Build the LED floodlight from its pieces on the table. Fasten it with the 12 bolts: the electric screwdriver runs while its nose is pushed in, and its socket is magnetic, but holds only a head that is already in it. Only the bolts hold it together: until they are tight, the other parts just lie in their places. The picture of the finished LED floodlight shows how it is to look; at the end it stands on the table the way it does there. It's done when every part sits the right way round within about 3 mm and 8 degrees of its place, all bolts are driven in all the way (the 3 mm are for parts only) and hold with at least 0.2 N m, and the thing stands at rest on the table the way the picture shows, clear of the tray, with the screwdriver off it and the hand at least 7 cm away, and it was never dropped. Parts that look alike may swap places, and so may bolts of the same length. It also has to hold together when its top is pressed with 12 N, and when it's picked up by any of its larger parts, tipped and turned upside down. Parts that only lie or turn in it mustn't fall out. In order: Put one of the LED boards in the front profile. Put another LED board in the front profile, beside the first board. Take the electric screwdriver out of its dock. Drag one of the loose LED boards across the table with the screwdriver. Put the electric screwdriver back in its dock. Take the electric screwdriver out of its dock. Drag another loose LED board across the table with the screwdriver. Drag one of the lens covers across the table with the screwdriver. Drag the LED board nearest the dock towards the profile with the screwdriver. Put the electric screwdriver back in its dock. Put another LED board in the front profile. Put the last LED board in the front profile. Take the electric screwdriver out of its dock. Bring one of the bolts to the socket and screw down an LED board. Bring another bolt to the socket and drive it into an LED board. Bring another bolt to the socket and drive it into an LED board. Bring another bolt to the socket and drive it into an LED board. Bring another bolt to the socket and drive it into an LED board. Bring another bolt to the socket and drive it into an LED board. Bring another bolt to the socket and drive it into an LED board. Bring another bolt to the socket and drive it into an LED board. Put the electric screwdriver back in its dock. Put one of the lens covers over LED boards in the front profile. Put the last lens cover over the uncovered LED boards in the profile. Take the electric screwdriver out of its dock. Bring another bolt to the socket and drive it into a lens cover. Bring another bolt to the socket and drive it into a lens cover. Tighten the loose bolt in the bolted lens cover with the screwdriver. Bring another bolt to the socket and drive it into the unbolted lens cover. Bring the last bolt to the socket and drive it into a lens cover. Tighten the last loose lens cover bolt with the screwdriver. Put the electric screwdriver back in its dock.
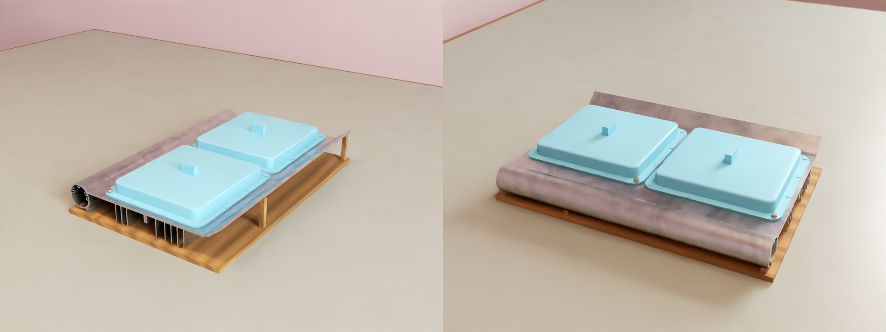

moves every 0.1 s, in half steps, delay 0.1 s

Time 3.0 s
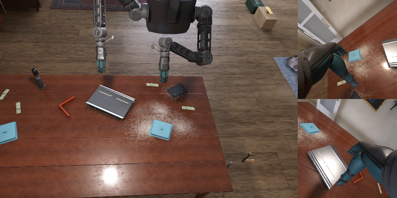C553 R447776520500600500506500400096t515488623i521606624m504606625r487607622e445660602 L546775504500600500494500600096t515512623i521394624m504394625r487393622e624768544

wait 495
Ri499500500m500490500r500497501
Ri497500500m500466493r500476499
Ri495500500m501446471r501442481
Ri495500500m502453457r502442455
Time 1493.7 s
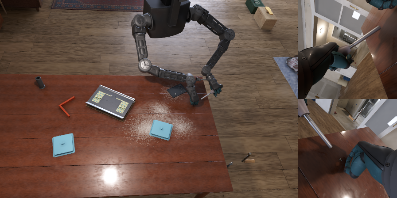C553 R620854504500600500545500411000t517539605i519551607m507544567r490542559e519793542 L672843520557573462495549587000t536437603i520465571m505467571r491469565e689777628

Li501491486
hold
hold
hold
hold
hold
hold
hold
hold
hold
hold
Lm500487489
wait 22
Li502491486
hold
hold
hold
hold
hold
hold
hold
hold
hold
hold
hold
R500502500 L499500498
R505510502 L489506497501500502500
R509518504 L478512494
L473516492
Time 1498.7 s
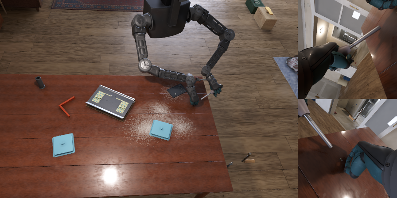C553 R620855505500600500545500411000t517539605i519551607m507544567r490542559e519794542 L671844520557573462495549587000t536437603i520465571m506467571r491469565e689778627

R503504501 L475516491
L480514493
L488510495
L492508498
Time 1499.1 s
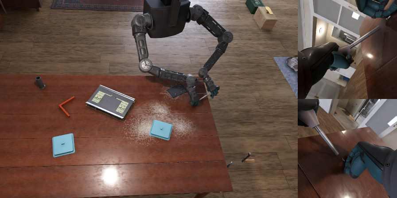C553 R621856505500600500545500411000t517539605i520550606m507544567r490542559e520794543 L666847518557573462495549587000t536437603i520465571m506467571r491469565e686781624

L495506498
Li501491486
hold
hold
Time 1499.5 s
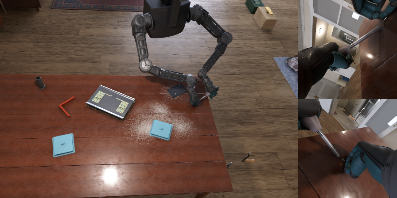C553 R621856505500600500545500411000t517539605i520550606m507544567r490542559e520794543 L665849518557573462495549587000t536437603i520465571m506467571r491470565e685782623

hold
hold
hold
hold
hold
hold
hold
hold
hold
hold
hold
Lr498488487
hold
hold
hold
hold
hold
hold
hold
Lr499487487
hold
hold
hold
hold
hold
hold
hold
hold
Lr499487487
hold
hold
hold
hold
hold
hold
Li502491486
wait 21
Li501491486
hold
hold
hold
hold
hold
hold
hold
hold
hold
hold
hold
hold
hold
hold
hold
hold
hold
hold
Rt501506497i501495498 L499498503500498500500
R501500502t502513493i502489494 L492498507500494500500
R501498502t503519487i504483487m499500499r500500499 L488498507500494500500
R503498501t503521486i504482486m500501498r500501498 L488500502
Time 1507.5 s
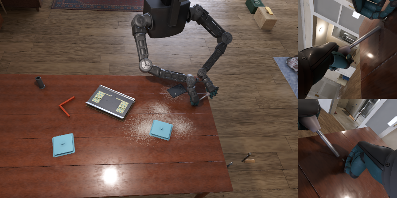C553 R621856505500600500545500411000t518540605i520550607m507544567r490542559e520794543 L664849518558573463492549587000t536437603i520465571m506467571r491469565e684783623

R504498500m500501497r500501498 L492500498m499487489
R505498502r500501498 L495500496
R503500501m500500498 L495502496
R502502499t504521485
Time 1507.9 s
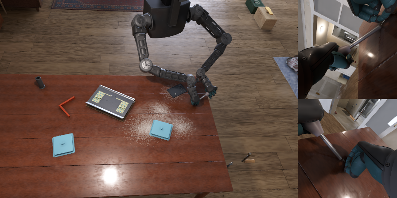C553 R622855505500600500545500411000t517540606i520550607m507545564r490543557e521794543 L662849518558573464492549587000t536437603i519465571m505467571r491469565e683784622

R500504500 L497500499
hold
hold
hold
hold
hold
Lm500487489
hold
hold
hold
Li502491486
hold
hold
hold
hold
hold
Lm500487489
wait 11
Lr500487487
hold
hold
hold
Li501491486r499487487
hold
hold
hold
Lr498488487
hold
hold
hold
hold
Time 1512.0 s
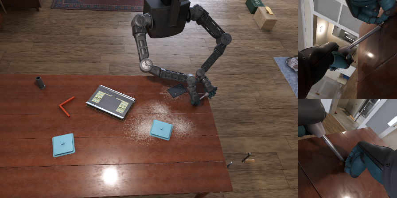C553 R622856505500600500545500411000t517541606i520550607m507545563r490543556e521794543 L662849518557573464492549587000t536437603i520465571m505467570r491470565e683784622

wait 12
L496500497
L496502497
L496502497
L497502499r499487487
L495500498
L495500498
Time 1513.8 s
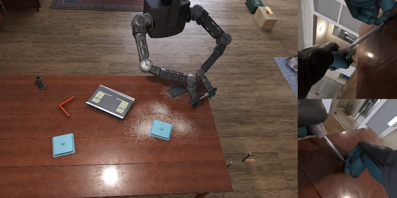C553 R622856505500600500545500411000t517541606i520550607m507545563r490543556e521794543 L661849517557574463492550586000t536437603i520465571m505467570r491470565e683784621

L495500498
L496498497
L495496498
L495494498e499494489
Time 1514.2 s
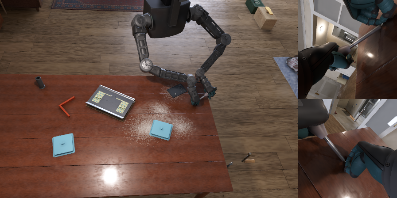C553 R622856505500600500545500411000t517541606i520550607m507545563r490543556e521794543 L661849517557574464492549587000t536437603i520465571m505467570r491469565e682784621

L495494498
hold
L496502502
L499504503i502491486
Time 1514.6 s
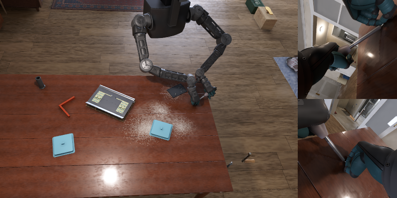C553 R622856505500600500545500411000t517541606i520550607m507545563r490543556e521794543 L660848517558573464492549587000t536437603i519465571m505467570r491469565e683784620

L502504504
hold
L499502503
L496502502
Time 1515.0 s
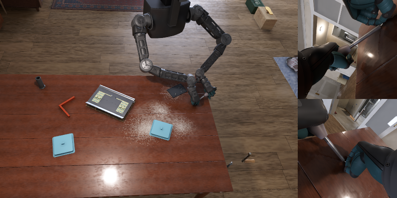C553 R622856505500600500545500411000t517541606i520550607m507545563r490543556e521794543 L661849517557573464492550586000t536437603i520465571m505467571r491470565e683784620

L496500500
L495500498
L495496498
L495494498
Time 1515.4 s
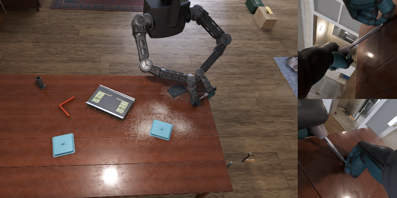C553 R622856505500600500545500411000t517541606i520550607m507545563r490543556e521794543 L660849517557574464491549586000t536437603i520465571m505467571r491470565e682784620

L497494499
L500498500
L502500499
L504502500
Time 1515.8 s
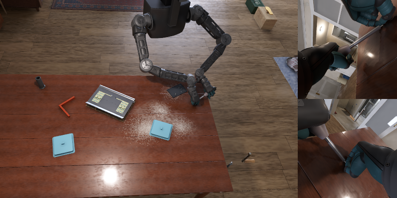C553 R622856505500600500545500411000t517541606i520550607m507545563r490543556e521794543 L660848517558573464492549587000t536437603i520465571m505467571r491469565e682784620

L505504502
hold
L502500499
L499500498
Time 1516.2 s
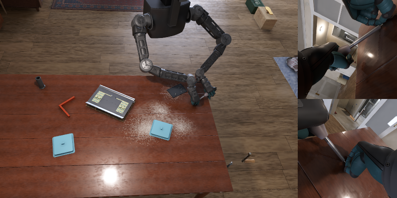C553 R622856505500600500545500411000t517541606i520550607m507545563r490543556e521794543 L660849517557573463492550586000t536437603i520465571m505467571r491469565e683784620

Li501491486
L496498497
L496496497
L496496497
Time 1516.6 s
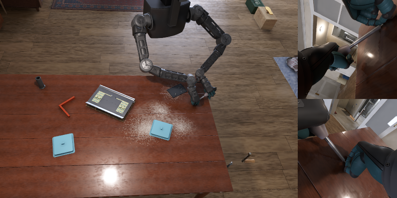C553 R622856505500600500545500411000t517541606i520550607m507545563r490543556e521794543 L660849517557573463492549587000t536437603i519465571m505467571r491469565e682784620

L496496497
L498494501
Rt503520486 L502492504
Rt503517488i504484488 L510490506500498500500
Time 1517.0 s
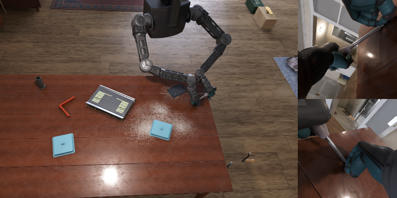C553 R622856505500600500545500411000t517541606i520550607m507545563r490543556e521794543 L660848517558573464492549587000t536437603i519465571m505467571r491469565e683784620

Rm500500501 L515488508
Rt503518488 L519488510
L520484512
Rt503519487i504483487 L516486509
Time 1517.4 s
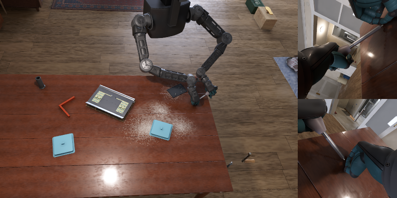C553 R622856505500600500545500411000t517541606i519550607m507545563r490543556e521794543 L663846518558573464492549587000t536437603i519465571m505467571r491469565e684783622

Rt503520486
Ri504482486 Lm501486489
Rt504520485
Rt504521485i505482485m500500499
hold
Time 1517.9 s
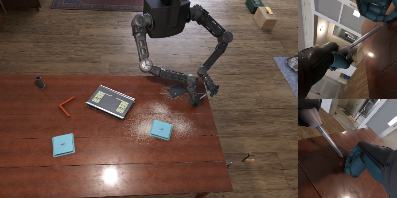C553 R622856505500600500545500411000t517541606i520550607m507545564r490543556e521794543 L665845519558573464492549587000t536437603i520465571m506466571r491469565e686781624

hold
Lm499487489
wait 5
Li502491486
hold
hold
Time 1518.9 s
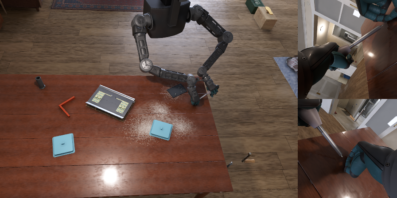C553 R622856505500600500545500411000t517541606i519550607m507545563r490543556e521794543 L665845519558573464492549587000t536437603i520465571m505467571r491469565e686781624

hold
hold
hold
hold
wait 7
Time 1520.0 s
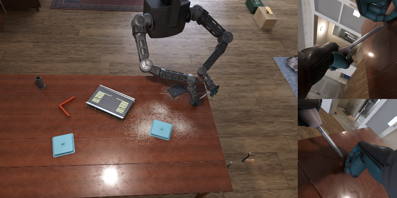C553 R622856505500600500545500411000t517541606i519550607m507545563r490543556e521794543 L665845519558573464492549587000t536437603i520465571m505467571r491469565e686781624

hold
Li501491486
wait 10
Lr499488487
hold
hold
hold
R500502500 Lm500487489
R497488499 L506494503
R494466497t504520485r500500499 L513488507e510484506
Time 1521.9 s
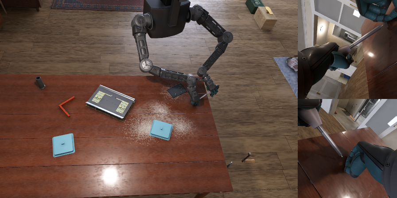C553 R622856505500600500545500411000t517541606i519550607m507545563r490543556e521794543 L665845519558573464492549587000t536437603i520465571m505467571r491469565e686781625

R483438507500502496500t503517488i504484488m500501499r500501499 L515474508501500497500
R470420528501506490500t503520486i504483486e444486480 L517458507502502495500
R451428552504508486500t503517489i503486489m500500501r500500501 L521440509502506492500
R440444566505510484500t502509494i502493495m500497504r500497505 L528420510503506489500i502491486
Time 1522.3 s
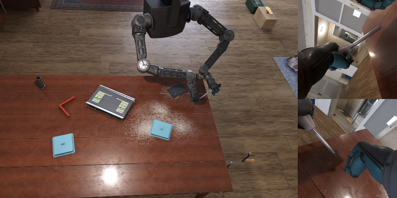C553 R617842509505600500543498410000t517541606i519550607m507546562r490544555e510792539 L668838521560571464494549587000t536437603i520465571m506467571r491469565e690776628

R435466578507510483500t500496500i499507500m500499507r500498507 L519416497505508484500
R432484585508510482500t500493501i499510501m499499510r500498509e416518518 L500426475505512477500e509464491
R428488585510510485500t500493501i499508501r500499506 L478438451505516472500
R429482584511510487500m500500505 L465448430507516467500
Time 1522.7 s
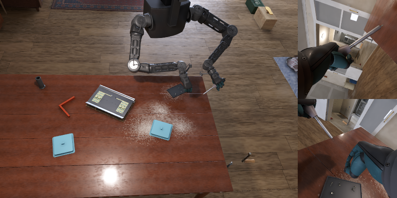C553 R605835524517598503536497407000t517538606i519556607m507543570r490541563e496795542 L672823520566565462506547588000t536437603i520465571m506467571r491469565e692770629

R443480572509508488500t500499500 L455456422508518464500
R456482553507504492500e453498514 L451460422508518464500e468482429
R473488530 L448460426508518464500
R490494510502500499500 L447460424508518464500
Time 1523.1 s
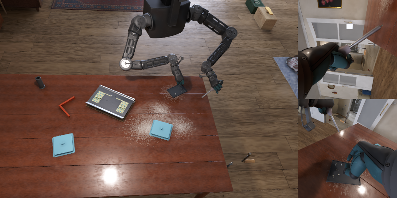C553 R592831540526596508531499405003t517534607i518560608m507543574r490540566e481796546 L662811502576546455531535588000t536437603i520465571m506467571r491469565e685765612

L445464428509520466500e461478437
L440466430507520467500i501491486
L439468433507518467500
L441472432509518466500e450474445
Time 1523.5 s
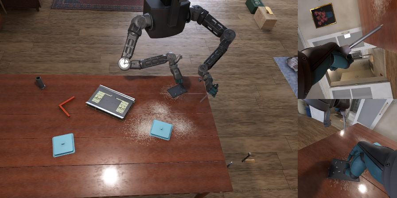C553 R592831541526596508531500405003t517534607i518560608m507543574r490540566e481797546 L651804488579530447549521585000t536437603i520465571m506467571r491469565e678762601

L441476432509518466500
L438480436508518468500
L446488447506516474500
L460490460506512481500e461486471
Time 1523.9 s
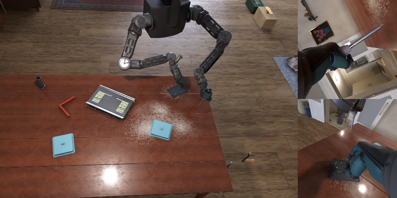C553 R592831541526596508531500405003t517534607i518560608m507543574r490540566e481796546 L636798471577511437563500577000t536437603i520465571m506467570r491469565e664758588

L479494477503508489500
L491494491
hold
hold
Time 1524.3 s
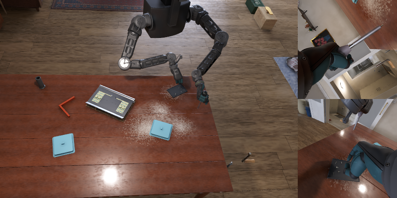C553 R592831541526596508531500405003t517534607i518560608m507543574r490540566e481796546 L632797467575506434567494574000t536437603i520465571m506467570r491469565e661757586

hold
hold
hold
hold
B500500495
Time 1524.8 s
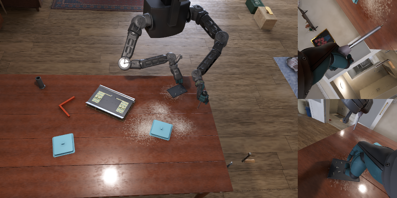C553 R592831541526596508531500405003t517534607i518560608m507543574r490540566e481796546 L632797467574506433567494574000t536437603i520465571m506467570r491469565e661757586

B500500487
L499500498 B500500478
B500500469
B500500460
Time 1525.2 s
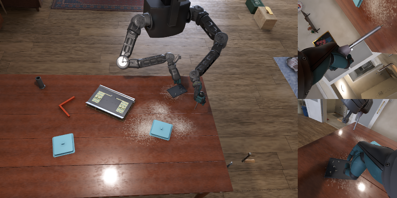C553 R586831539527596507525500403003t517534607i518560608m507543574r490540566e476796551 L622797463570506429571494570000t536437603i520465571m506467570r491469565e657757580

B500500452
B500500445
Li502491486 B500500439
B500500433
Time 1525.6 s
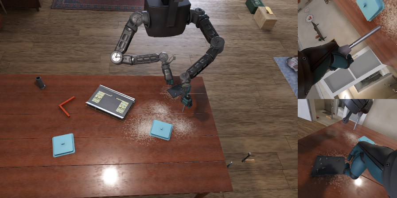C553 R569831536528596502509500400003t517534607i518560608m507543574r490540566e462796565 L592797455558506419581494558000t536437603i520465571m506467570r491469565e646757564

B500500428
B500500423
B500500420
B500500418
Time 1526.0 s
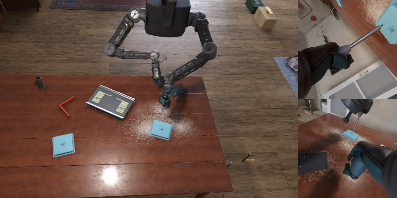C553 R548831535528596497490500401003t517534607i518560608m507543574r490540566e451796582 L555797452541506409591494541000t536437603i520465571m506467570r491469565e632757551

B500500418
B500500418
B500500419
Li501491486 B500500421
